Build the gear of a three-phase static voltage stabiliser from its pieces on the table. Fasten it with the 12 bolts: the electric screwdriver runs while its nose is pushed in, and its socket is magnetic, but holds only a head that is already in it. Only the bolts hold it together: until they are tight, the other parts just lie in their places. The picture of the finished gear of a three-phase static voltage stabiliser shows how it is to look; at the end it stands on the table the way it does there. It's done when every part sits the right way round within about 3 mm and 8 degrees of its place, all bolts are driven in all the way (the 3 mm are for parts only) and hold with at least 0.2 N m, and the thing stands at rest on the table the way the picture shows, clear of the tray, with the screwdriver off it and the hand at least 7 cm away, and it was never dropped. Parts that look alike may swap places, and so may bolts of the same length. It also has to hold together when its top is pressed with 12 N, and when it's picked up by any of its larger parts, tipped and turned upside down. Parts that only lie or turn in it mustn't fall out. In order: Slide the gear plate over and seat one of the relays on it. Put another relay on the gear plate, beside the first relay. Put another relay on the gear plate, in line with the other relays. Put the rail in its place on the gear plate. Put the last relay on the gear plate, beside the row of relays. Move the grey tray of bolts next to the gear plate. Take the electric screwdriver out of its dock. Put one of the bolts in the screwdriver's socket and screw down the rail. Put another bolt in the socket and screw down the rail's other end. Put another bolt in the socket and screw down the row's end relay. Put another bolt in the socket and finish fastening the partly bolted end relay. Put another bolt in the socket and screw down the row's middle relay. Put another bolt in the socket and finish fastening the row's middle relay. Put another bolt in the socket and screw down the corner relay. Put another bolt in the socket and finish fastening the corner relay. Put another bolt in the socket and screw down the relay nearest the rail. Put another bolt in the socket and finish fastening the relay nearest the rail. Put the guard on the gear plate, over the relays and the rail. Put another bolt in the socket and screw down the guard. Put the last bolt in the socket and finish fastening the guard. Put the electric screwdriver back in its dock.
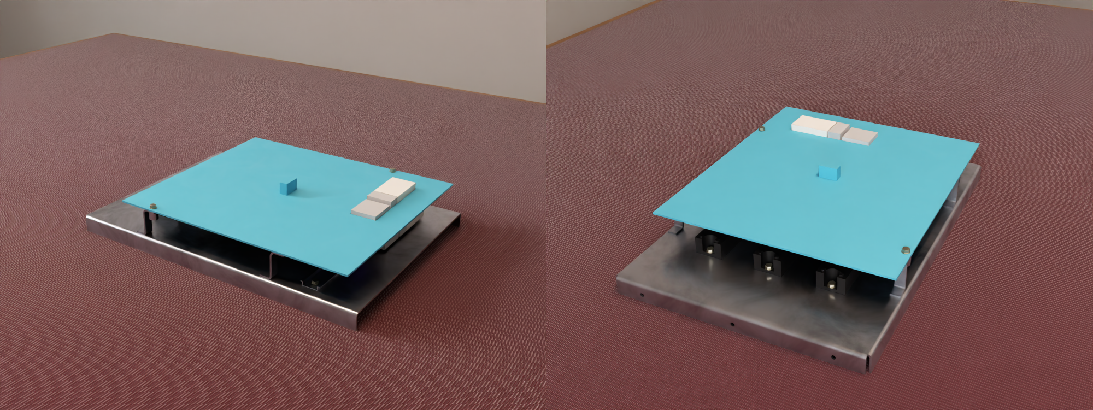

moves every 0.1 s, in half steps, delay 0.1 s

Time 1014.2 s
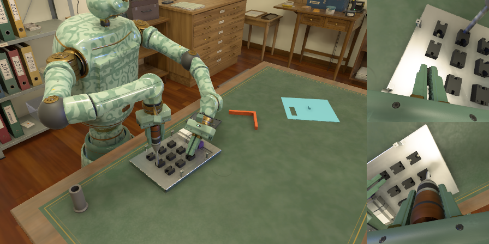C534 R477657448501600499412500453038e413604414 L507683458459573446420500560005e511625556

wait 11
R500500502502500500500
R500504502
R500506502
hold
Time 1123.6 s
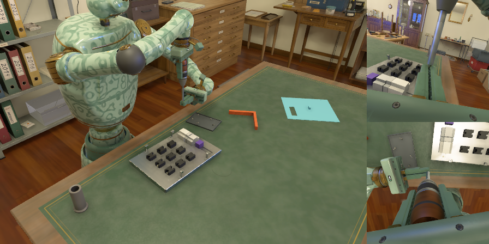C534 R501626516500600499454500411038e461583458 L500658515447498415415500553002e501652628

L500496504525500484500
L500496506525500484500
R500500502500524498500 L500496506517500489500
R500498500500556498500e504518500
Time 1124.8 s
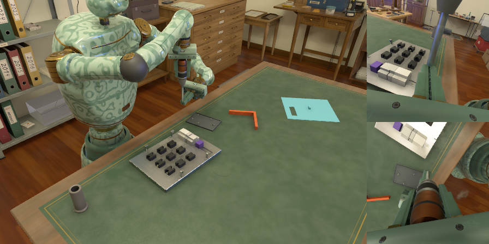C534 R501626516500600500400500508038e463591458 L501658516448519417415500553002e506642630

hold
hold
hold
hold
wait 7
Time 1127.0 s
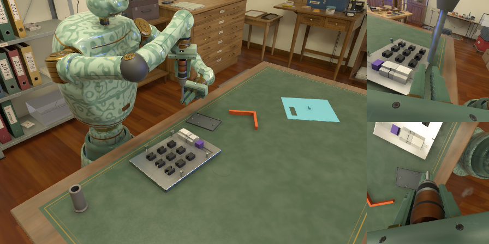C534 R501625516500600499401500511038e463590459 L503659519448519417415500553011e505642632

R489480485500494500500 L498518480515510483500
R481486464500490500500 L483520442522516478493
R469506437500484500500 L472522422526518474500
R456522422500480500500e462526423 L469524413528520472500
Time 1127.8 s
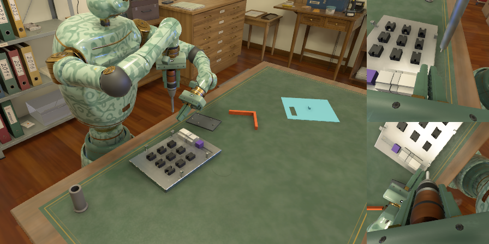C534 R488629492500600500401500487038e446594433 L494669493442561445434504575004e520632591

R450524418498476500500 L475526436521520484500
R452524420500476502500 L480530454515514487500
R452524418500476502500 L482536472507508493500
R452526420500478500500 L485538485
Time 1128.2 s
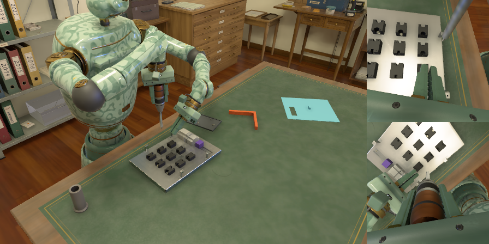C534 R477635473500600500405500468038e427597420 L489675480444574463445500584004e517628571

R458530426500478500500 L491530493
R467534439498480500500 L494518496
R479542460498488500500
R487546481
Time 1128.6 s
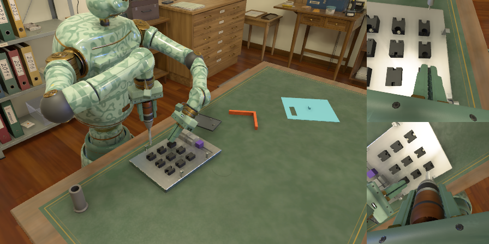C534 R469643458501600500411501454038e412601414 L487681478444574464446500584004e515631570

R493536493500498502500
R498520500
R498508502
hold
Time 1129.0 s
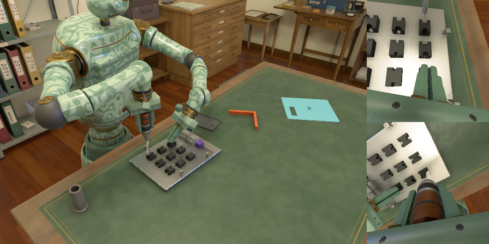C534 R468651457500600500412500453038e410604413 L487681478444574463445500584004e515631570

hold
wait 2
L500502502
L500504502
L500506500
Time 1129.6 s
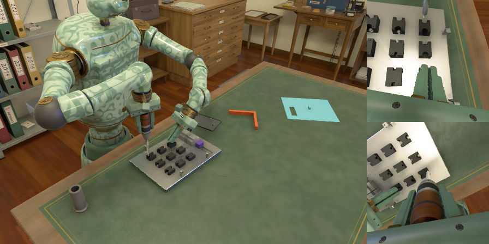C534 R467651457500600500412500453038e410604413 L487682478444574463445500584004e515631570

L498508500
L498510502
L498510502
hold
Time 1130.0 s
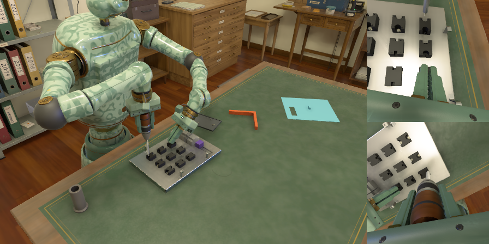C534 R467651457500600500412500453038e410604413 L487683478444574463446500584004e515632570

hold
hold
hold
hold
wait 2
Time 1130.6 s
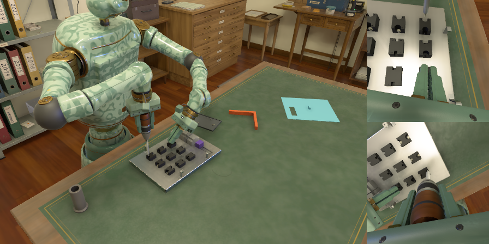C534 R467651457500600500412500453038e410605413 L487683478443574463445500584004e515632570

hold
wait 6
R500500504
R498504506
R498506502
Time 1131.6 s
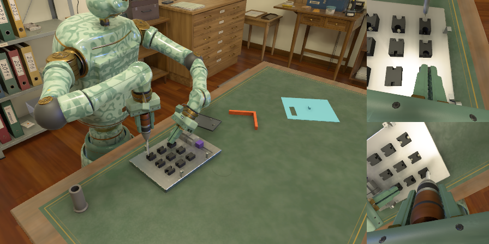C534 R467651457500600500412500453038e411605413 L487683478443574463445500584004e515632570

R498508500
R498508500
R498506502
R498504500
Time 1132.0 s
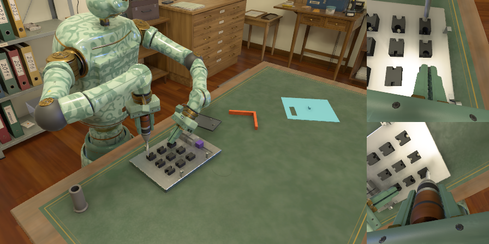C534 R467653457500600500412500453038e410606413 L487683478443574463445500584004e515632570

R500502500
R500502500
R500504502
R500504500
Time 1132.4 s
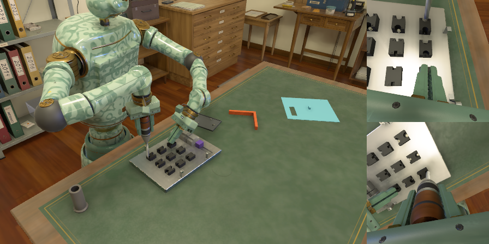C534 R467655457500600500412500453038e410607413 L487683478443574463445500584004e515632570

R500498500 L500500500500500500500
hold
hold
hold
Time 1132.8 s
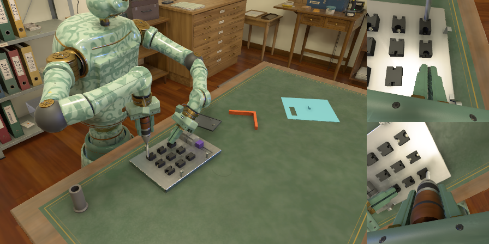C534 R467655457500600500412500453038e410607413 L488683478443573463445500584004e515632570

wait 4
R500496500
R500494500
R500498500
R502504500
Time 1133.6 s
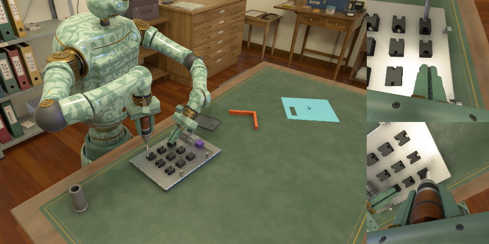C534 R467655457500600500412500453038e410607413 L488683478443574463445500584004e515632570

R502504500
hold
R498498504
hold
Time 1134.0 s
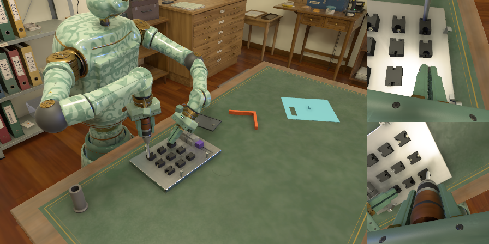C534 R467656457500600500412500453038e411607413 L488683478443574463445500584004e515632570

R496496502
R496496500
hold
hold
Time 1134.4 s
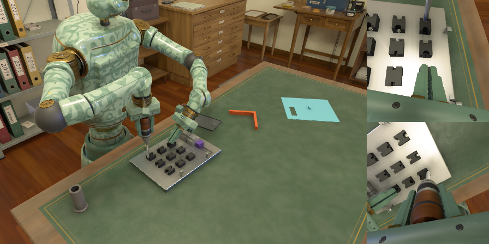C534 R467656457500600500412500453038e410607413 L488683478443574463445500584004e515632570

R500498500
hold
hold
R500498502
R498502502
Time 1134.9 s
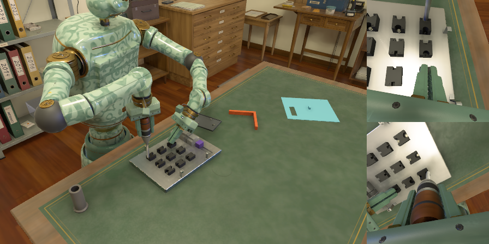C534 R467656457500600500412500453038e410607413 L488683478443574463445500584004e515632570

R498506502
R498510502
R500496500
hold
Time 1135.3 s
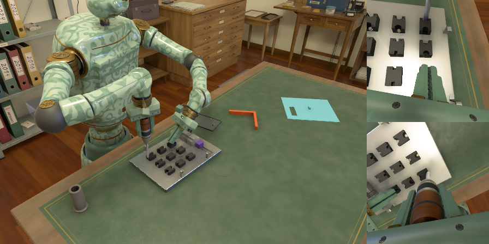C534 R467656457500600499412500453038e410607413 L488683478443574463445500584004e515632570

hold
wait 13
R500496502
R500494502
R500496502
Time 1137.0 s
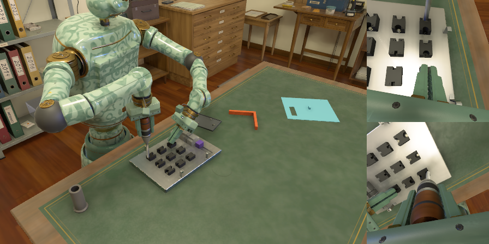C534 R467655457500600500412500453038e410607413 L488683478443574463445500584004e515632570

R498500502
R496500502
R496498500
R498498498
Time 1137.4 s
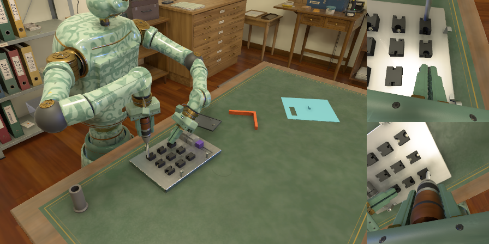C534 R467656458501600499412500453038e410607413 L488683478443574463445500584004e515632570

R500498496
R502498498
R504498500
R502498502
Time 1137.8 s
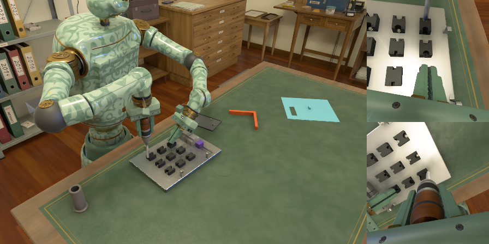C534 R467656457500600500412500453038e410607413 L488683478443574463445500584004e515632570

hold
R498498504
hold
R498498500
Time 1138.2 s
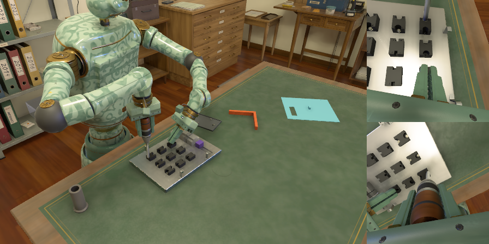C534 R467656457500600499412500453038e410607413 L488683478443574463445500584004e515632570

R498500498
R498504500
R500506502
R500508504
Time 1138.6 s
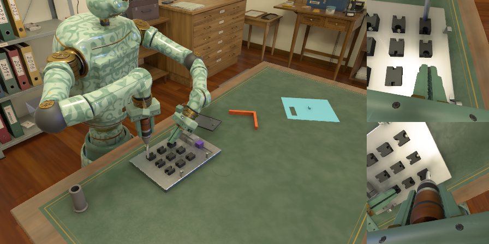C534 R467657457500600500412500453038e410608413 L488683478443574463445500584004e515632570

R498506502
R500496500
R498496500
hold
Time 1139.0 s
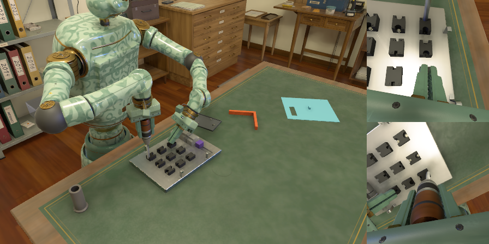C534 R467657457500600500412500453038e410608413 L488683478443574463445500584004e515632570

R498498502
hold
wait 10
R498500502
R498504502
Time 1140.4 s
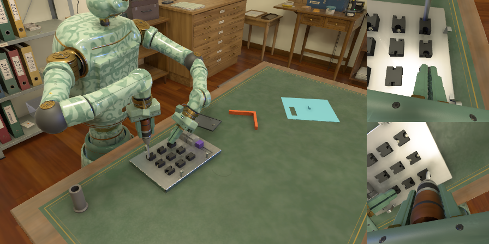C534 R467657457501600499412500453038e410608413 L488683478443574463445500584004e515632570

hold
R498504500
R498504500
hold
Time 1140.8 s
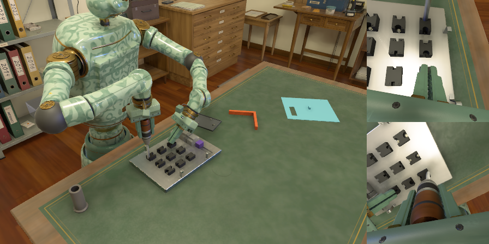C534 R467657457501600499412500453038e410608413 L488683478443574463445500584004e515632570

R498506502
hold
hold
hold
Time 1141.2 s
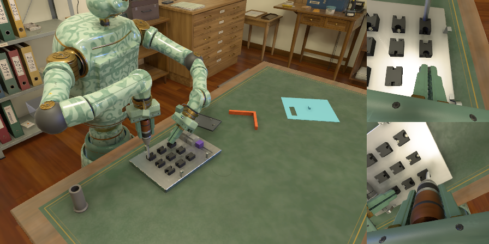C534 R467658457501600499412500453038e410608413 L488683478443574463445500584004e515632570

hold
R500506500
hold
hold
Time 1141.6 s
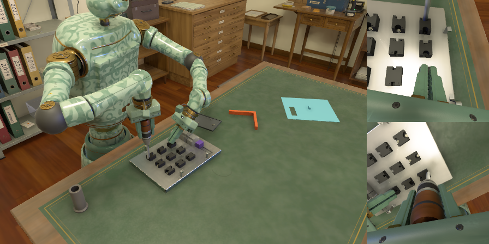C534 R467658457500600499412500453038e410608413 L488683478443574463445500584004e515632570

R498504502
hold
hold
hold
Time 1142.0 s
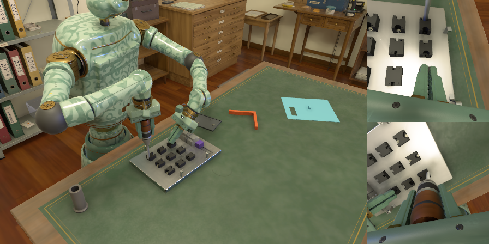C534 R467658457501600499412500453038e410608413 L488683478443574463445500584004e515632570

hold
hold
Re498518502
hold
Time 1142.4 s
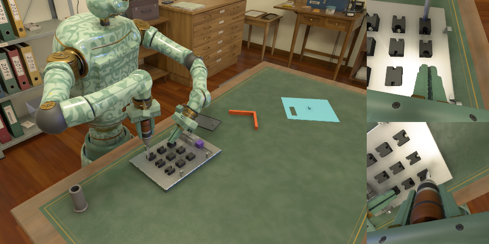C534 R467658457501600499412500453038e410610413 L488683478443574463445500584004e515632570

R498506500 L500502500
L500506500
L500508500
R498506502
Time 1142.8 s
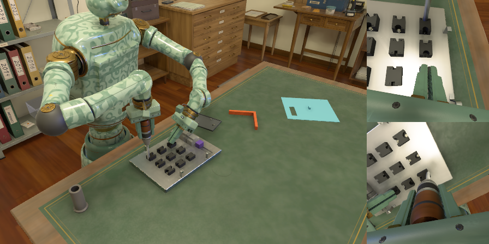C534 R467658457501600499412500453038e410610414 L488683478443573463445500584004e514632570

L500510500
R500506500
hold
hold
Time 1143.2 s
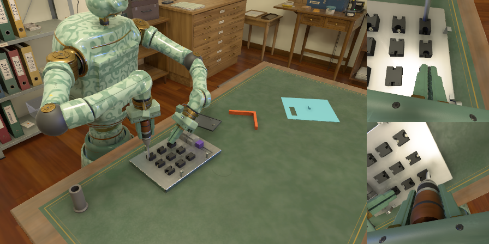C534 R467658457501600499412500453038e410611414 L488683478443573463446500584004e514632570

R498506502 L500508500
hold
hold
R500506500 L500510500
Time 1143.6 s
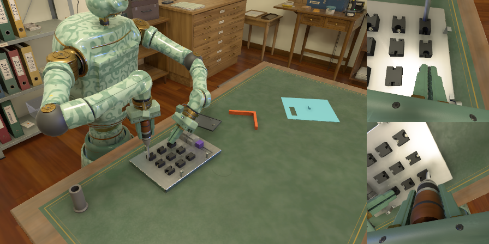C534 R467659458501600499412500453038e410611414 L488683478443573463446500584004e514632570

hold
hold
hold
R498506500
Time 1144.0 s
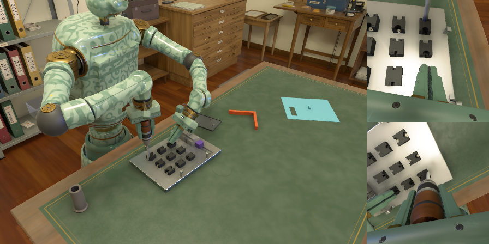C534 R467659457501600499412500452038e410611414 L488683478443573463446500584004e514632570

L500508500
hold
hold
hold
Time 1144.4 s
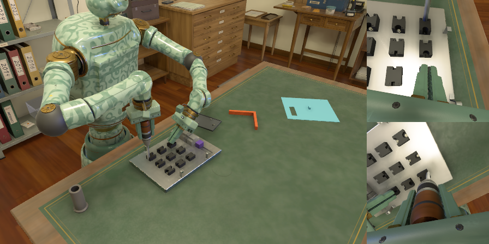C534 R467659457501600499412500453038e410611414 L488683478443573463446500584004e514632570

hold
hold
Re500514500
hold
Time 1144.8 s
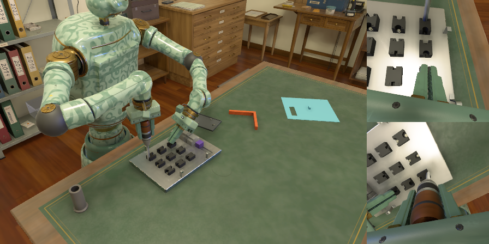C534 R467659457501600499412500453038e410612414 L488683478443573463446500584004e514632570

hold
hold
hold
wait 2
R498502500
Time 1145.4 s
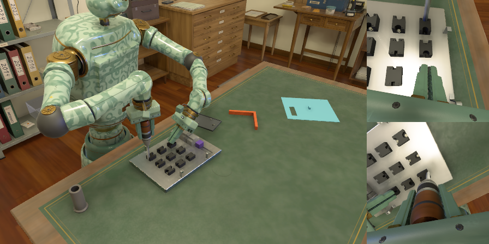C534 R467659457501600499412500453038e410612414 L488683478443573463445500584004e515632570

R498494500
R498482500
R496466500
R498448500
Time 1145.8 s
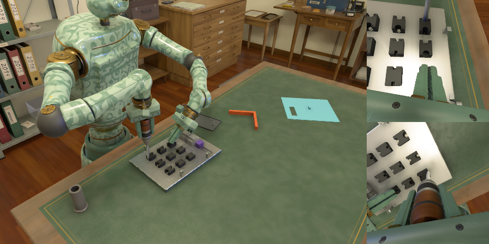C534 R467655457500600499412500453038e410610413 L488683478443573463446500584004e515632570

R502446502
R504456502 L500504502
R502468500 L504496502
R500480500 L511480507
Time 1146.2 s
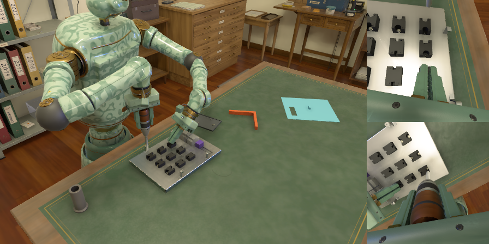C534 R467646457500600500412500453038e412605414 L488682478443573463445500584004e515632570

L517458511502498500500
R498496502 L526456520510488501500
L536466529522474500500
L543482538532462501495
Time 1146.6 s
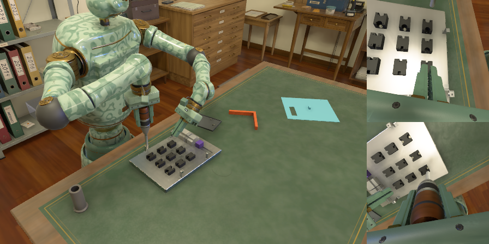C534 R467645457500600500412500453038e412605414 L494674482447577464437493577004e519625574

L547492542538452501500
L549498542540448501500
L553500544540446501500e513460517
L553500544540444499500
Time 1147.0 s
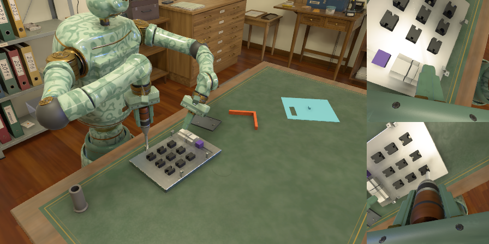C534 R467645457500600500412500453038e412605414 L505673491459586470413474543000e522618580

L550500546538442497500
L550504546534442497500
L550506546531442494500
L550508546529440492500
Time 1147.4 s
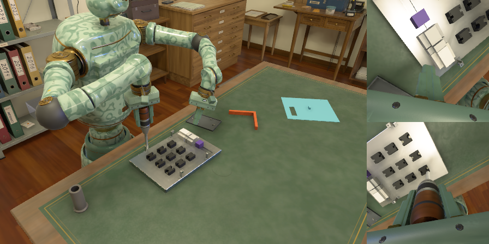C534 R467645457500600500412500453038e412605414 L517674501474594479404472493000e524611584

L550510548529438490500
L548510550527438490500
L548512548523438488500
L548516546521438486500
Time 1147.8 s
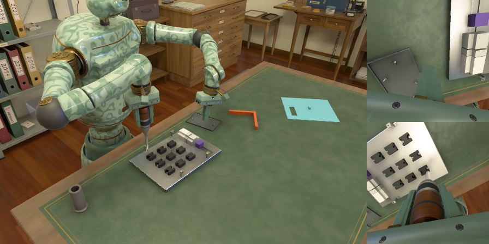C534 R467645457500600500412500453038e412605414 L529677512489599489418485445000e524608588

L547520544519440487500
L539526535515450489500
L524532524511466491500
L511532511506482495500
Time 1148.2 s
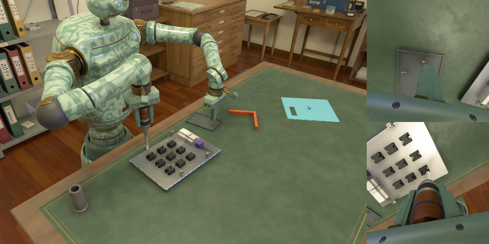C534 R467645457500600500412500453038e412605414 L537683519499600499444499417000e525609589

L504526502
L500516500
hold
hold
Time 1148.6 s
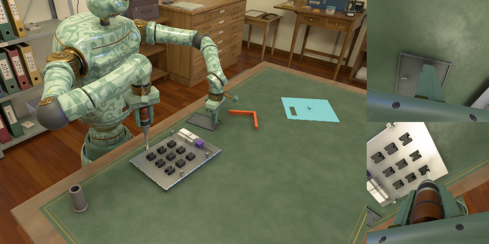C534 R467645457500600500412500453038e412605414 L538687520500600500446500416000e524611588

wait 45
L498502500
L498508498
L498510498
L498510498
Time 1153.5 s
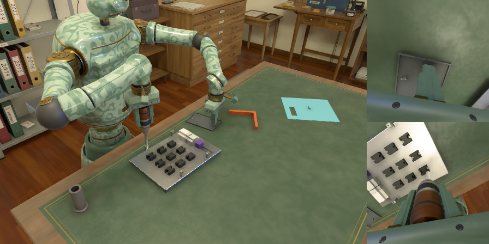C534 R467645457500600500412500453038e412605414 L538688519500600500446500416000e524612587

L500508500
hold
hold
hold
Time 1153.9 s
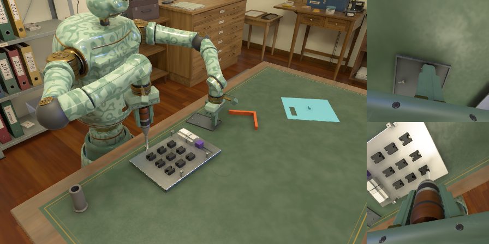C534 R467645457500600500412500453038e412605414 L538690519500600500446500416000e524613587

hold
hold
L498500500
hold
L498502500
